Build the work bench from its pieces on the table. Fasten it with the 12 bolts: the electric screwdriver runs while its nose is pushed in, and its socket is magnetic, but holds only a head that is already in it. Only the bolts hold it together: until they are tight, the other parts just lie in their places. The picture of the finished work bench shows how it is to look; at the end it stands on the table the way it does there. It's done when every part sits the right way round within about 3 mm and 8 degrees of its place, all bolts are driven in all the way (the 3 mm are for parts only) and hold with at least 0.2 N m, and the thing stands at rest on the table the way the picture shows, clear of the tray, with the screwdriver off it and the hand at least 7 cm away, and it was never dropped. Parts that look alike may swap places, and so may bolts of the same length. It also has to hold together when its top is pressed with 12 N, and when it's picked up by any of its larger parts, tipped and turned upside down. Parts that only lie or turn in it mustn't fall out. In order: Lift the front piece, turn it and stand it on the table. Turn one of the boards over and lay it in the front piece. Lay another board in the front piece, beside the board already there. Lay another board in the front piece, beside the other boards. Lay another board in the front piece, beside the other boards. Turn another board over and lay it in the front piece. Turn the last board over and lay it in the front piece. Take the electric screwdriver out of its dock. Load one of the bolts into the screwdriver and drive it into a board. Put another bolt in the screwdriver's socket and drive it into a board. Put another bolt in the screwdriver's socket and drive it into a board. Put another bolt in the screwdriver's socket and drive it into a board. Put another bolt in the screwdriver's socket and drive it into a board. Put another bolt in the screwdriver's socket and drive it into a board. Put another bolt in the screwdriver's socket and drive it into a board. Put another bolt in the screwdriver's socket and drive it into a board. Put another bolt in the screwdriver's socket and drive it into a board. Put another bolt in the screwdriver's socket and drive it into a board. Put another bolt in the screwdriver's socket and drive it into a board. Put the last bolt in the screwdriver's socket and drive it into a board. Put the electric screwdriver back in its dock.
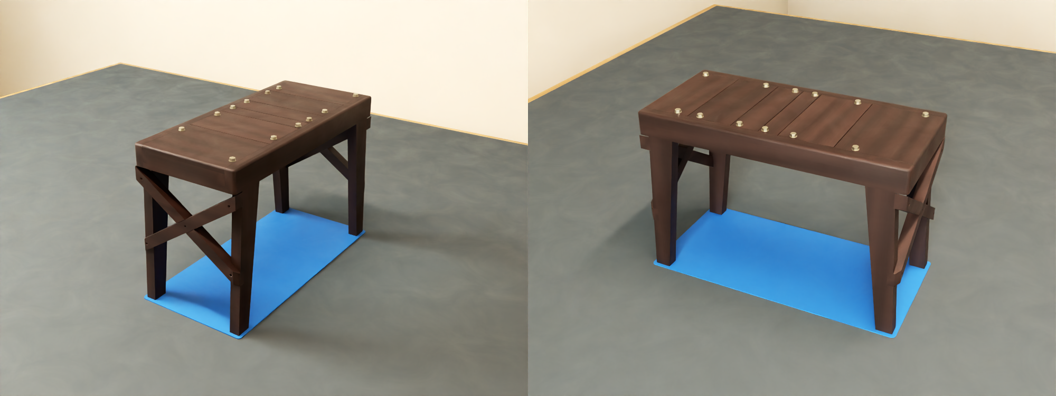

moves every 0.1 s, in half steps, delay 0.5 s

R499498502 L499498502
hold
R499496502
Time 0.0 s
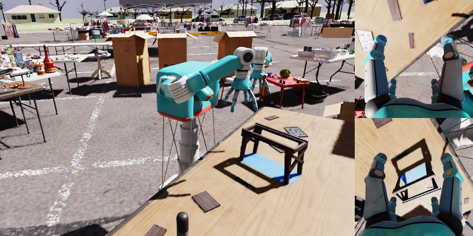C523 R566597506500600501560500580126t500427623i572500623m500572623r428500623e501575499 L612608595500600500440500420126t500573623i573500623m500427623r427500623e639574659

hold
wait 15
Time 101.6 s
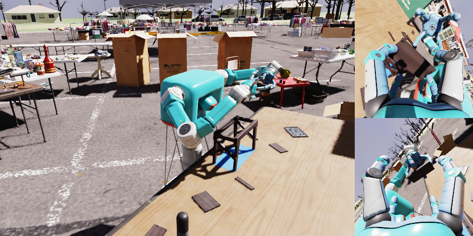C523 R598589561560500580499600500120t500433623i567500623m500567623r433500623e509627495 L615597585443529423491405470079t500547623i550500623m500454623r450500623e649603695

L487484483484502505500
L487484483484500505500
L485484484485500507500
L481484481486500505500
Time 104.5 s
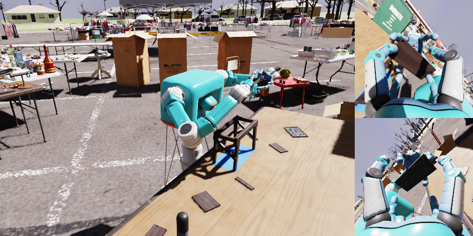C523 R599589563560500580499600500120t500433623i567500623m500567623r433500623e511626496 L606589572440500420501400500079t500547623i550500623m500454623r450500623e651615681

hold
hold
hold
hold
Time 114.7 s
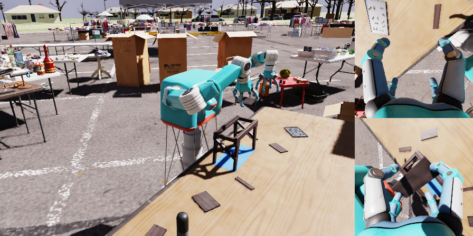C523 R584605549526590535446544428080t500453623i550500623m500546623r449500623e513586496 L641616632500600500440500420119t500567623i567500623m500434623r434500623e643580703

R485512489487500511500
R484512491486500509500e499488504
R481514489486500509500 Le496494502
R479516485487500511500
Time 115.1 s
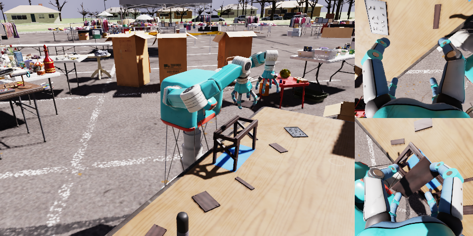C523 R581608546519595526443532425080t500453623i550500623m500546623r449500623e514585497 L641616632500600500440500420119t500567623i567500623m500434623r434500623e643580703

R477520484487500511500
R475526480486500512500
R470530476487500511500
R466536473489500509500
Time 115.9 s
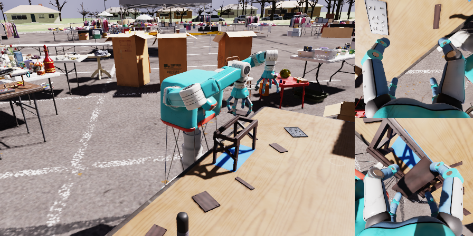C523 R573618539503600507440507420080t500453623i550500623m500546623r449500623e512583497 L641617632500600500440500420119t500567623i567500623m500434623r434500623e643579703

R489520495
R496510499
R499502502
hold
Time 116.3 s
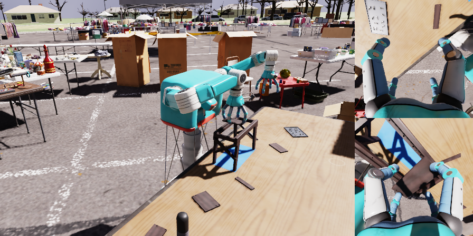C523 R566627533499600501440500420080t500453623i550500623m500546623r449500623e506587494 L641616632500600500440500420119t500567623i567500623m500434623r434500623e643579703

hold
hold
hold
hold
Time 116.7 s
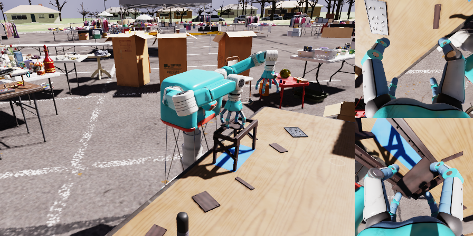C523 R565631532499600500440500420080t500453623i550500623m500546623r449500623e505589493 L641616632500600500440500420119t500567623i567500623m500434623r434500623e643579703

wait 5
R499498502
R499502502498502496500
R499508502496502495500
R499512502496500495500
R499514502496500495500
R499510502498500496500
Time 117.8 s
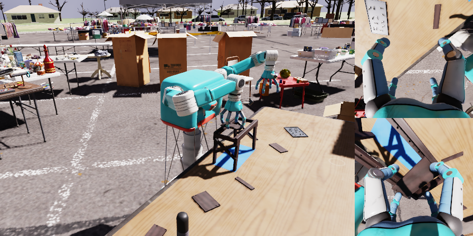C523 R565631532499600500440500420080t500453623i550500623m500546623r449500623e505589493 L641616632500600500440500420119t500567623i567500623m500434623r434500623e643579703

R499506502
R496502502
R495498504
R496498502
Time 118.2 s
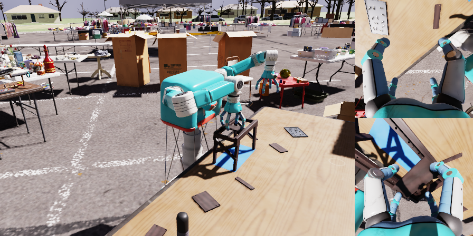C523 R565634532503600498440500420080t500453623i550500623m500546623r449500623e504590493 L641617632500600500440500420119t500567623i567500623m500434623r434500623e643579703

R498498503503500502500
R499500502504500505500
R499500502504500505500
R500500500502500504500
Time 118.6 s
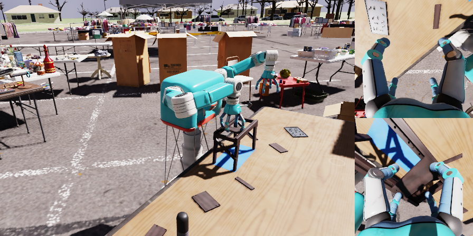C523 R565635532504600498440500420080t500453623i550500623m500546623r450500623e503591493 L641617632500600500440500420119t500567623i567500623m500434623r434500623e643579703

hold
R500498500
Rt500495500i464500492m500506500r537500492
R499498502t500486500i471500497m500514500r529500497
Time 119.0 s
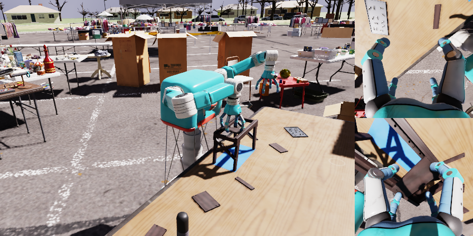C523 R565636532501600500440500420080t500453623i550500623m500546623r450500623e504591493 L641617632500600500440500420119t500567623i567500623m500434623r434500623e643579703

Rt500486500i474500499m500514500r526500499
Ri476500499r524500499
Ri478500500r521500500
Ri481500499r519500499
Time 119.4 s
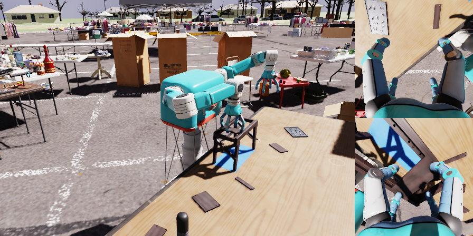C523 R565636532500600500440500420081t500453623i550500623m500547623r450500623e505592493 L641616632500600500440500420119t500567623i567500623m500434623r434500623e643579703

Ri483500500r517500500
Ri486500499r514500499
Ri488500500r512500500
Ri491500500r509500500
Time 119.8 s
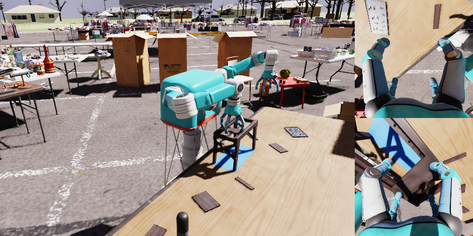C523 R565636532500600500440500420109t500439623i550500625m500561623r450500625e505592493 L641616632500600500440500420119t500567623i567500623m500434623r434500623e643579703

Ri493500500r507500500
Ri495500499r505500499
Ri498500499r502500499
Ri500500499r500500499
Ri502500499r498500500
Ri505500499r495500500
Ri507500499r493500499
Ri509500499r491500499
Ri508500499r489500499
Rr487500498
Rr485500498
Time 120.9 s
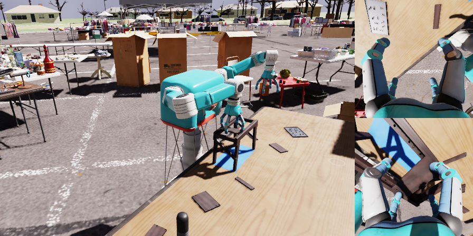C523 R565636532500600500440500420109t500439623i551500624m500561623r450500625e505592493 L641616632500600500440500420119t500567623i567500623m500434623r434500623e643579703

Rr483500497
Ri501500500r482500497
Rr480500496
Rr479500496
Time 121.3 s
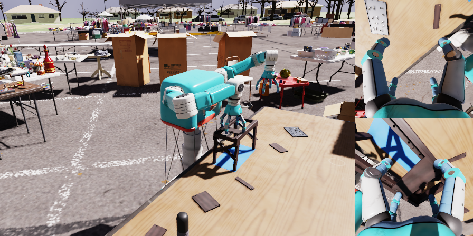C523 R565636532500600500440500420109t500439623i560500623m500561623r449500624e505592493 L641617632500600500440500420119t500567623i567500623m500434623r434500623e643579703

Rr498500499
Rr506500501
Rr509500502
hold
hold
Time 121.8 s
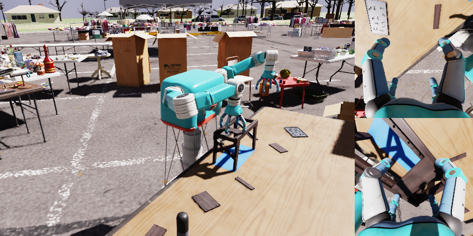C523 R565636532500600500440500420109t500439623i561500623m500561623r433500622e505592493 L641616632500600500440500420119t500567623i567500623m500434623r434500623e643579703

hold
hold
hold
hold
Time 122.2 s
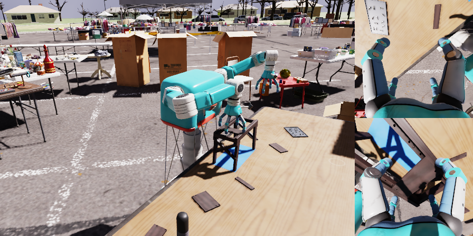C523 R565636532500600500440500420109t500439623i562500623m500561623r436500622e505592493 L641616632500600500440500420119t500567623i567500623m500434623r434500623e643579703

hold
Rt500499500i501500500m500502500r499500500
R497492500t500498500i502500500
R497484500t500499500i501500500
R500474500t500495500i505500500m500505500r495500500
R499464502t500497500i502500500m500502500r498500500
R499464502t500495500i505500500m500505500r495500500
R499472502
R499484502
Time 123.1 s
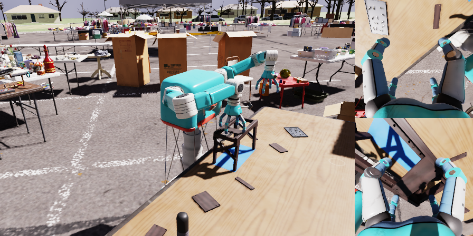C523 R565636532500600500440500420112t500437623i563500623m500562623r437500623e504591493 L641617632500600500440500420119t500567623i567500623m500434623r434500623e643579703

hold
hold
hold
hold
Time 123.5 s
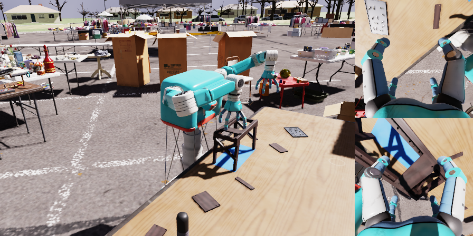C523 R565629532500600500440500420121t500433623i567500623m500567623r433500623e505588494 L641616632500600500440500420119t500567623i567500623m500434623r434500623e643579703

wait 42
R497494498
R493490493
R488484486
R479478478
R472470467e458484499
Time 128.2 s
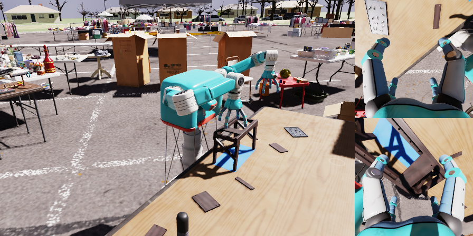C523 R565629532500600500440500420124t500431623i569500623m500569623r431500623e505588494 L641616632500600500440500420119t500567623i567500623m500434623r434500623e643579703

R466464458
R465462457500500503500
R467466461
R474472468
